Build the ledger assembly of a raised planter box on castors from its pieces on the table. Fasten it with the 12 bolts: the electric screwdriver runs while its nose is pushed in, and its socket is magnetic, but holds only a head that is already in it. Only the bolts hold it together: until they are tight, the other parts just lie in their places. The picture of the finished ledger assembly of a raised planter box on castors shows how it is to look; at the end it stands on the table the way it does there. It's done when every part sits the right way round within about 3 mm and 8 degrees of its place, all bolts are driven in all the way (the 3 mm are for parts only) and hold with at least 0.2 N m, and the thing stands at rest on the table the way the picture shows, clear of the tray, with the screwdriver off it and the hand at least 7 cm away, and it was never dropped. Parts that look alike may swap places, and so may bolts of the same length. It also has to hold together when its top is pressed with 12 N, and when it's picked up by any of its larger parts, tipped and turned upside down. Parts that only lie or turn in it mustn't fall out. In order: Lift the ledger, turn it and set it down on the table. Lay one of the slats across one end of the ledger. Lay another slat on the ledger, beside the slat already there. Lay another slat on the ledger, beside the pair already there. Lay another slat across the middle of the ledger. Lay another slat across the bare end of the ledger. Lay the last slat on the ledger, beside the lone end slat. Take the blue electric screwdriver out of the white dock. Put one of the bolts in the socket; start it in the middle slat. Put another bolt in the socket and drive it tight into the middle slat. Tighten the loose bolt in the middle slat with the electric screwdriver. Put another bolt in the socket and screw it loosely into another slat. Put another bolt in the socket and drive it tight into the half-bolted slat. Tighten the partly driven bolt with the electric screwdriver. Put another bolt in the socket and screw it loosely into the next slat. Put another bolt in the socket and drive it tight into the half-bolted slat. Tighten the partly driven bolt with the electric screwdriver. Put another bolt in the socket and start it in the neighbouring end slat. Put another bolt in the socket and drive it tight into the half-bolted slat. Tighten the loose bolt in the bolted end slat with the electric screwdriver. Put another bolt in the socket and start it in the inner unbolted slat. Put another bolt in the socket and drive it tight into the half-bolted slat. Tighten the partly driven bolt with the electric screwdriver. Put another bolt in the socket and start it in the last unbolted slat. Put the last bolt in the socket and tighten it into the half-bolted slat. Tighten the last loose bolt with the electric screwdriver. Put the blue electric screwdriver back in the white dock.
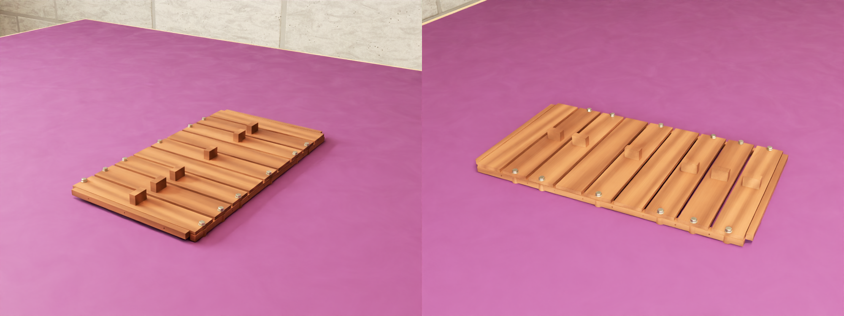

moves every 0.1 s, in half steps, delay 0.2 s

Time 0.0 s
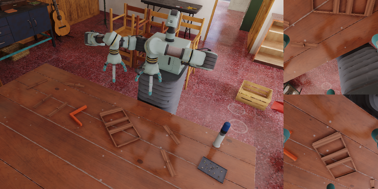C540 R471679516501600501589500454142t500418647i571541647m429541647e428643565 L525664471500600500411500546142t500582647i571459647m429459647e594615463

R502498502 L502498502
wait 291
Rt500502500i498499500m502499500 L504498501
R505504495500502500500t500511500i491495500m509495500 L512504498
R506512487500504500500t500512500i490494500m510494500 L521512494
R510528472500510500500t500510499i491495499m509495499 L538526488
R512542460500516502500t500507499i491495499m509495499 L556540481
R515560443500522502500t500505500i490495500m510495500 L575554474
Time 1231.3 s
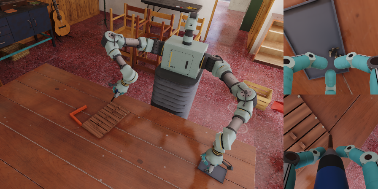C540 R475718509461588528525481595021t500482646i517509646m483508646e462634544 L615743389500600500464500407014t500515633i513493633m487492632e655655440

R540468475484500478500t498519490
R553476465479500471500t498519490
R562486459476500467500t498519490
R564490457476502463500t498519490
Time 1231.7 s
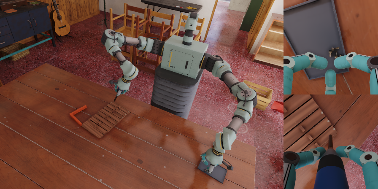C540 R480713506470593522523485596021t500482646i517509646m483508646e461631547 L615743389500600500464500407014t500515633i513493633m487492632e655655440

R562494457476500465500t498519490
R553502463479500469500t498519490
R544510471482500475500t498519490
R529518481487500484500t498519489
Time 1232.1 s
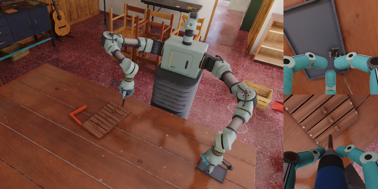C540 R491712497489599508521494598021t500482646i517509646m483508646e459636549 L615743389500600500464500407014t500515633i513493633m487492632e655655440

R519520491492500491500t498519489
R508518497t498519489
R504510501498500498500t498519489
R500504502t498519490
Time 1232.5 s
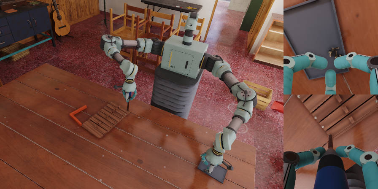C540 R496715494499600502521499598021t500482646i517509646m483508646e458641550 L615743389500600500464500407014t500515633i513493633m487492632e655655440

Rt498519490
R500496502t498519490
Rt498519490
Rt498519490
Rt498519490
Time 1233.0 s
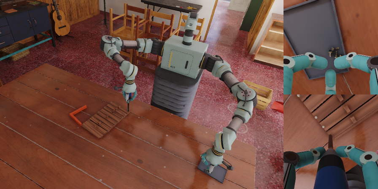C540 R496717494499600501521499598021t500482646i517509646m483508646e457643550 L615743389500600500464500407014t500515633i513493633m487492632e655655440

Rt498519490
Rt498519490
Rt498519490
Rt498519490
Rt498519490
Rt498519490
Rt498519490
Rt498519490
Rt498519490
Rt498519490
Rt498519490
Rt498519490
Rt498519490
Rt498519490
Rt498519490
Rt498519490
Rt498519490
Rt498519490
Rt498519490
Rt498519490
Rt498519490
Rt498519490
Rt498519490
Rt498519490
Rt498519490
Rt498519490
Rt498519490
Rt498519490m529486479
Rt498519490
Rt498519490
Rt498519490
Rt498519490
Rt498519490
Rt498519490
Rt498519490i471485479
Rt498519490
Rt498519490
Rt498519490
Rt498519490
Rt498519490
Rt498519490
Rt498519490
Rt498519490
Rt498519490
Rt498519490
Rt498519490
Rt498519490
Rt498519490
Rt498519490
Rt498519490
Rt498519490
Rt498519490
Rt498519490
Rt498519490
Rt498519490
Rt498519490
Rt498519490
Rt498519490
Rt498519490
Rt498519490
Rt498519490
Rt498519490
Rt498519490
Rt498519490
Rt498519490
Rt498519490
Rt498519490
Rt498519490
Rt498519490
Rt498519490
Rt498519490
Rt498519490
Rt498519490
Rt498519490
Rt498519490
Rt498519490
Rt498519490
Rt498519490
Rt498519490
Rt498519490
Rt498519490
Rt498519490
Rt498519490
R502500502t498519490
R502504502t498519490
R502506502t498519490
R502506502t498519490
R503506504t498519490
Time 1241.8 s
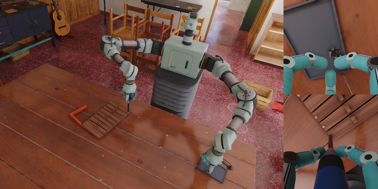C540 R497718494499600501521499598021t500482646i517509646m483508646e457643550 L615743389500600500464500407014t500515633i513493633m487492632e655655440

R503506504t498519490
R501508504t498519490
R500510502t498519490
Rt498519490
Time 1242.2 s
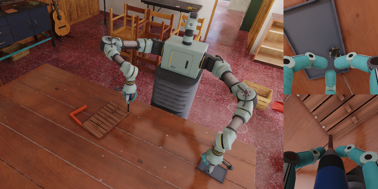C540 R497718494499600501521500598021t500482646i517508646m484508646e457644549 L615743389500600500464500407014t500515633i513493633m487492632e655655440

Rt498519490
Rt498519490
Rt498519490
Rt498519490
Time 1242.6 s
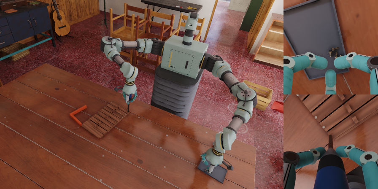C540 R497719493499600501521499598021t500482646i517508646m484508646e457644549 L615743389500600500464500407014t500515633i513493633m487492632e655655440

Rt498519490
R501504504t498519490
Rt498519490
R499506504t498519490
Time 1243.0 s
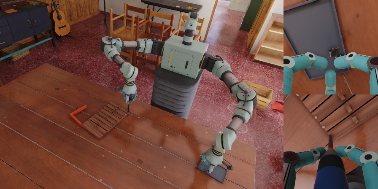C540 R497719493499600501521499598021t500482646i517508646m484508646e457644549 L615743389500600500464500407014t500515633i513493633m487492632e655655440

Rt498519490
R498506502t498519490
Rt498519490
R500506502t498519490
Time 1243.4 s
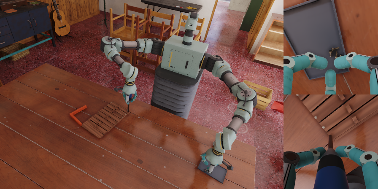C540 R497720494499600501521500598021t500482646i517508646m484508646e457645549 L615743389500600500464500407014t500515633i513493633m487492632e655655440

Rt498519490
Rt498519490
Rt498519490
Rt499519490
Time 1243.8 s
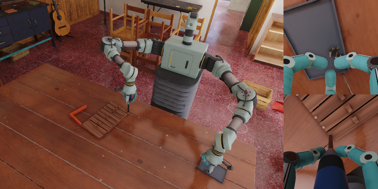C540 R497720493499600501521499598021t500482646i517508646m484508646e457645549 L615743389500600500464500407014t500515633i513493633m487492632e655655440

Rt499519490
R499506504t499519490
Rt499519490
Rt499519490
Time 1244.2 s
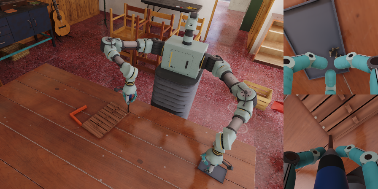C540 R497720493499600501521499598021t500482646i517508646m484508646e457645549 L615743389500600500464500407014t500515633i513493633m487492632e655655440

Rt499519490
Rt499519490
R500506502t499519490
Rt499519490i469489480m527482479
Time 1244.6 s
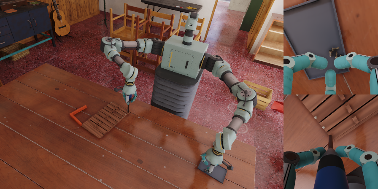C540 R497720493499600501521500598021t500482646i517508646m484509646e457645549 L615743389500600500464500407014t500515633i513493633m487492632e655655440

Rt499519490
Rt499519490m526483479
Rt499519490m526483480
Rt499519490i469489479
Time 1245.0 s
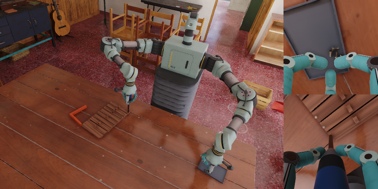C540 R497720493499600501521500598021t500482646i518507646m485509646e457645549 L615743389500600500464500407014t500515633i513493633m487492632e655655440

R499504504t499519490
R499500504t499519490m526482480
R499496504t499519490
R498494502t499519490m525483480
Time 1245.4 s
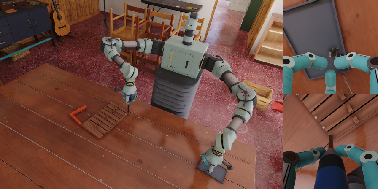C540 R497720493499600501521500598021t500482646i518507646m485509646e457645549 L615743389500600500464500407014t500515633i513493633m487492632e655655440

R498494502t499519490
Rt499519490i469489479m525482480
Rt499519490
Rt499519490i469490479
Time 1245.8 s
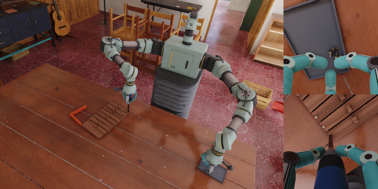C540 R497719493499600501521499598021t500481646i518508646m484509646e457645549 L615743389500600500464500407014t500515633i513493633m487492632e655655440

Rt499519490
Rt499519490m525483481
Rt499519490
Rt499519490m525482480
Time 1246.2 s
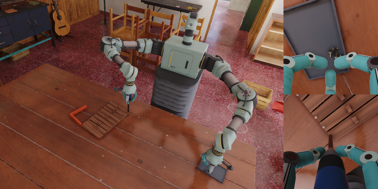C540 R497719493499600501521499598021t500481646i517508646m484509646e457645549 L615743389500600500464500407014t500515633i513493633m487492632e655655440

Rt499519490
Rt499519490i469490479
Rt499519490
Rt499519490
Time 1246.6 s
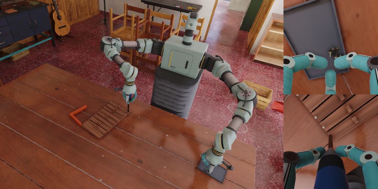C540 R497719493499600501521499598021t500481646i517508646m484508646e457645549 L615743389500600500464500407014t500515633i513493633m487492632e655655440

Rt499519490
Rt499519490
Rt499519490
Rt499519490
Rt499519490
Rt499519490
Rt499519490
Rt499519490
Rt499519490
Rt499519490
Rt499519490
Rt499519490
Rt499519490
Rt499519490
Rt499519490
Rt499519490
Rt499519490
Rt499519490
Rt499519490
Rt499519490
Rt499519490
Rt499519490
Rt499519490i469490480
Rt499519490
Rt499519490
Rt499519490
Rt499519490
Rt499519490
Rt499519490m525482481
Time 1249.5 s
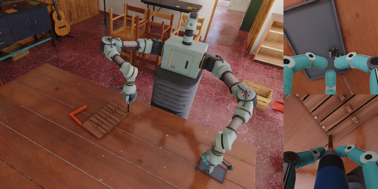C540 R497719493499600501521499598021t500481646i517509646m484508646e457645549 L615743389500600500464500407014t500515633i513493633m487492632e655655440

Rt499519490
Rm525482480
Rt499519490
Rt499519490
Ri469490479
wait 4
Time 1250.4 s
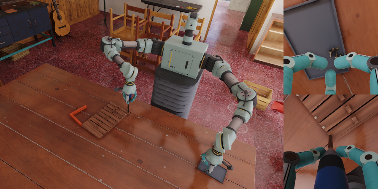C540 R497719493499600501521499598021t500482646i517509646m483508646e457645549 L615743389500600500464500407014t500515633i513493633m487492632e655655440

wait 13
Ri469489479
hold
Rm526482480
hold
hold
hold
hold
hold
hold
R499498504497500496500
R495498507495500493500
R486498512492500487500
R481500517487500482500
R473502523482500475500
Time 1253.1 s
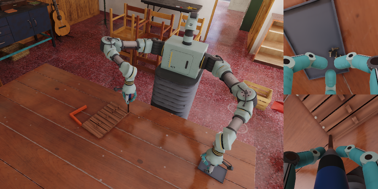C540 R496719494501600499521500598021t500482646i517509646m483508646e457645551 L615743389500600500464500407014t500515633i513493633m487492632e655655440

R468506528477500469500t499519490m526483481
R464508530476500465500m526483480
R464512530476500463500
R468512526478502467500
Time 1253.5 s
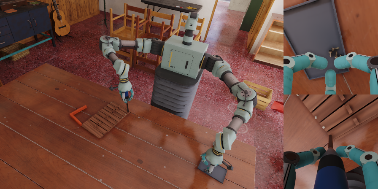C540 R492720497516598489521508597021t500481646i517509646m483508646e453650564 L615743389500600500464500407014t500515633i513493633m487492632e655655440

R473512521479502473500t499519489
R480506515485500480500t499519489
R488500512490500487500m526483481
R493492507495500493500t499519490
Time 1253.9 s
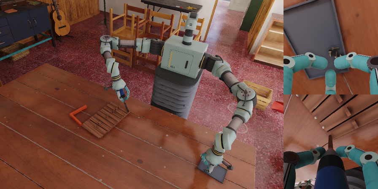C540 R487722500533591476524516596021t500482646i516509646m483508646e451656581 L615743389500600500464500407014t500515633i513493633m487492632e655655440

R495484505t499519490
R497482505t499519490
R499482504i470488479
R501486504
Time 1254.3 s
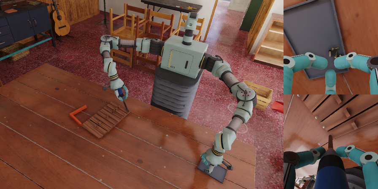C540 R485721501538589473525518595021t500482646i516509646m483508646e451658587 L615743389500600500464500407014t500515633i513493633m487492632e655655440

Rt499519489m527484480
R500494502t499519489
Rt499519490
Rt499519490i470487479m527484481
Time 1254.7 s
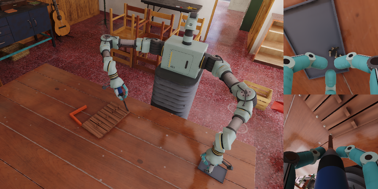C540 R485720502538589473525519595021t500482646i516509646m483508646e451657587 L615743389500600500464500407014t500515633i513493633m487492632e655655440

Rt499519490
Rt499519490
Rt499519490m527484480
Rt499519490
Rt499519490
Rt499519490
Rt499519490
Rt499519489
Rt499519489
Rt499519490
Rt499519490
Rt499519490
Rt499519490
Rt499519490
Rt499519490
Rt499519490
Rt499519490
Rt499519490
Rt499519490i470486479
Rt499519490
Rt499519490m528485480
Rt499519490
Rt499519490
Rt499519490
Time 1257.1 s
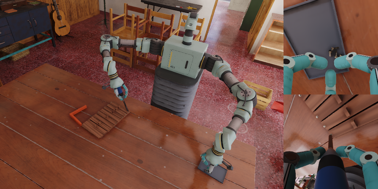C540 R485720502538589473525518595021t500482646i517509646m483508646e451657587 L615743389500600500464500407014t500515633i513493633m487492632e655655440

Rt499519490
Rt499519490
Rt499519490
Rt499519490
Rt499519490
Rt499519490
Rt499519490
Rt499519490
Rt499519490
Rt499519490
Rt499519490
Rt499519490
Rt499519490
Rt499519490
Rt499519490
Rt499519490
Rt499519490
Rt499519490
Rt499519490
Rt499519490
Rt499519490
Rt499519490
Rt499519490
Rt499519489
Rt499519489
Rt499519490
Rt499519490
Rt499519490
Rt499519490
Rt499519490
Rt499519490
Rt499519490
Rt499519490
Rt499519489
Rt499519489
Rt499519490
Rt499519490
Rt499519489
Rt499519489
Rt499519489
Rt499519489
Rt499519490
Rt499519490
Rt499519489
Rt499519489
Rt499519489
Rt499519489
Rt499519489
Rt499519489
Rt499519489
Rt499519489
Rt499519489
Rt499519489
Rt499519489
Rt499519489
Rt499519489
Rt499519489
Rt499519489
Rt499519489
Rt499519489
Rt499519489
Rt499519489
Rt499519489
Rt499519489
Rt499519489i470486478
Rt499519489
Rt499519489
Rt499519490
Rt499519490
Rt499519489
Rt499519489
Rt499519489
Rt499519490
Rt499519490
Rt499519489
Rt499519489
Rt499519489
Rt499519489
Rt499519489
Rt499519489
Rt499519490
Rt499519490
Rt499519489
Rt499519489
Rt499519489
Rt499519489
Rt499519489i470485478
Rt499519489
Rt499519489
Rt499519490
Rt499519490
Rt499519489
Rt499519489
Rt499519489
Rt499519490
Rt499519490
Rt499519489
Rt499519489
Rt499519489
Rt499519490
Rt499519490
Rt499519489
Rt499519489
Rt499519489i470486478
Rt499519490
Rt499519490
Rt499519489
Rt499519489
Rt499519489
Rt499519490
Rt499519490
Rt499519490
Rt499519489
Rt499519489
Rt499519490
Rt499519490
Rt499519490
Rt499519489
Rt499519489
Rt499519490
Rt499519490
Rt499519490
Rt499519490
Rt499519490m527484480
Rt499519489
Rt499519489
Rt499519489
Rt499519490
Rt499519490
Rt499519490
Rt499519489
Rt499519489
Rt499519490
Rt499519490
Rt499519490
Rt499519490
Rt499519490m527485480
Rt499519490
Rt499519490
Rt499519490
Rt499519490
Rt499519490
Rt499519490
Rt499519490
Rt499519490
Rt499519490
Rt499519490
Rt499519490
Rt499519490
Rt499519490
Rt499519490
Rt499519490
Rt499519490
Rt499519490
Rt499519490
Rt499519490
Rt499519490
Rt499519490
Rt499519490
Rt499519490
Rt499519490
Rt499519490
Rt499519490
Rt499519490
Rt499519490
Rt499519490
Rt499519490
Rt499519490
Rt499519490
Rt499519490
Rt499519490
Rt499519490
Rt499519490
Rt499519490
Rt499519490
Rt499519490
Rt499519490
Rt499519490
Rt499519490
Rt499519490
Rt499519490
Rt499519490
Rt499519490
Rt499519490
Rt499519490
Rt499519490
Rt499519490
Rt499519490
Rt499519490
Rt499519490
Rt499519490
Rt499519490
Rt499519490
Rt499519490
Rt499519490
Rt499519490
Rt499519490
Rt499519490
Rt499519490
Rt499519490
Rt499519490
Rt499519490
Rt499519490
Rt499519490
Rt499519490
Rt499519490
Rt499519490
Rt499519490
Rt499519490
Rt499519490
Rt499519490
Rt499519490
Rt499519490
Rt499519490
Rt499519490
Rt499519490
Rt499519490
Rt499519490
Rt499519490
Rt499519490
Rt499519490
Rt499519490
Rt499519490
Rt499519490
Rt499519490
Rt499519490
Rt499519490
Rt499519490
Rt499519490
Rt499519490
Rt499519490
Rt499519490
Rt499519490
Rt499519490
Rt499519490
Rt499519490
Rt499519490
Rt499519490
Rt499519490
Rt499519490
Rt499519490
Rt499519490
Rt499519490
Rt499519490
Rt499519490
Rt499519490
Rt499519490
Rt499519490
Rt499519490
Rt499519490
Rt499519490
Rt499519490
Rt499519490
Rt499519490
Rt499519490
Rt499519490
Rt499519490
Rt499519490
Rt499519490
Rt499519490
Rt499519490
Rt499519490
Rt499519490
Rt499519490
Rt499519490
Rt499519490
Rt499519490
Rt499519490
Rt499519490
Rt499519490
Rt499519490
Rt499519490
Rt499519490
Rt499519490
Rt499519490
Rt499519490
Rt499519490
Rt499519490
Rt499519490
Rt499519490
Rt499519490m528486481
Rt499519490
Rt499519490
Rt499519490i469485478
Rt499519490
Rt499519490
Rt499519490
Rt499519490
Rt499519490
Rt499519490
Rt499519490m527485481
Rt499519490
Rt499519490
Rt499519490
Rt499519490
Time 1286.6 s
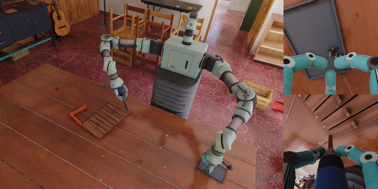C540 R485720502538589473525518595021t500481646i517509646m483508646e451657587 L615743389500600500464500407014t500515633i513493633m487492632e655655440

Rt499519490
Rt499519490
Rt499519490
Rt499519490
Rt499519490
Rt499519490
Rt499519490
Rt499519490
Rt499519490
Rt499519490
Rt499519490
Rt499519490
Rt499519490i469486478
Rt499519490
Rt499519490
Rt499519490
Rt499519490
Rt499519490 L502498502500502500500
Rt499519490 L504500499500516500500
Rt499519490 L505506495500538500500
Rt499519490 L509512492500568500500
Rt499519490 L510520488500590502500
Rt499519490 L511524490498582502500
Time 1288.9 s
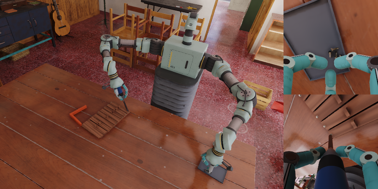C540 R485720502538589473525518595021t500481646i517509646m483508646e451657587 L615743389500600500457501410014t500515633i513493633m487492632e655655440

Rt499519490 L509526492498560500500t500497500i498501500m502501500
Rt499519490 L506522499498530500500t500495500i496503500m504502500
Rt499519490 L504516499t500495500m504502500
Rt499519490 L502508502t500500499i499501500m500501500
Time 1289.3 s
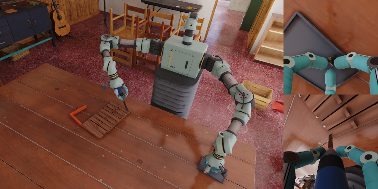C540 R485720502538589473525518595021t500481646i517509646m483508646e451657587 L617748387500600500421500439013t500514633i512493633m487492632e653659440

Rt499519490 Lt500498498i496502497m503502498
Rt499519490 Lt500497498i494503495m505503497
Rt499519490 Lt500495498i493504495m506503497
Rt499519490
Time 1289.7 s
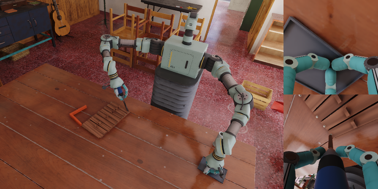C540 R485720502538589473525519595021t500481646i517509646m483508646e451657587 L617750386500600500418500443005t500510631i510495633m490495631e653661440

Rt499519490 Lm505503497
Rt499519490 L505502505
Rt499519490 L509502507
Rt499519490 L513502508
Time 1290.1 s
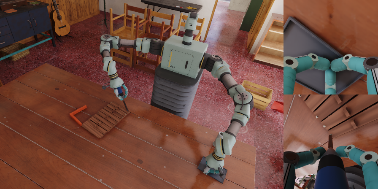C540 R485720502538589473525518595021t500481646i517509646m483508646e451657587 L617750386500600500418500443003t500509631i509495633m492495631e653661440

Rt499519490 L520500511i493504494
Rt499519490 L524502512
Rt499519490 L526502512
Rt499519490 L526502510
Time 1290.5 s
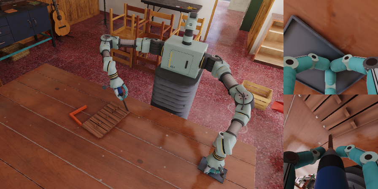C540 R485720502538589473525518595021t500481646i517509646m483508646e451657587 L618750387500600500418499443003t500508630i509495633m492495630e654660440

Rt499519490 L526502510t500498499
Rt499519490 L524502510
Rt499519490 L524502510m503503498
Rt499519490 L520502509
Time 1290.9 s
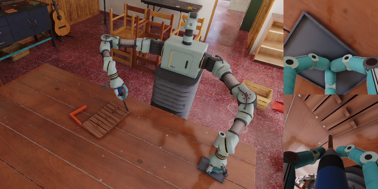C540 R485720502538589473525518595021t500481646i517509646m483508646e451657587 L622750388500600500418499443003t500508630i509495633m492495630e658659441

Rt499519490 L515502508i494503495
Rt499519490 Lt500499500i497501498m501501500
Rt499519490 Lt500501500i501500500m499500500
Rt499519490 Lt500502500i502499500m498499500
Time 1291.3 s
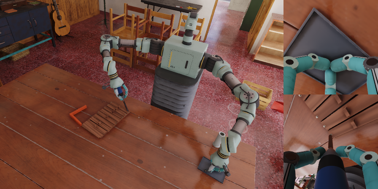C540 R485720502538589473525518595021t500481646i517509646m483508646e451657587 L625750389500600500418499443003t500509630i509495632m492495630e661659442

Rt499519490 Lt500503500
Rt499519490 Li502499500
Rt499519490 Lt500503501i502499500m498498501
Rt499519490 L503498504m498498501
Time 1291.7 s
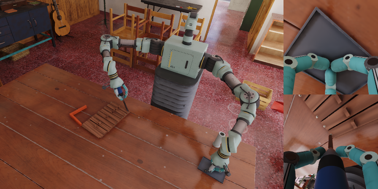C540 R485720502538589473525518595021t500481646i517509646m483508646e451657587 L625750390500600500418500443005t500510629i510494632m491495629e662659442

Rt499519490 L503496504m497498501
Rt499519490 L501486504500494500500t500501501
Rt499519490 L499474506500484500500t500501501m498499501
Rt499519490 L496464511500456500500t500501501i501499500m500500501
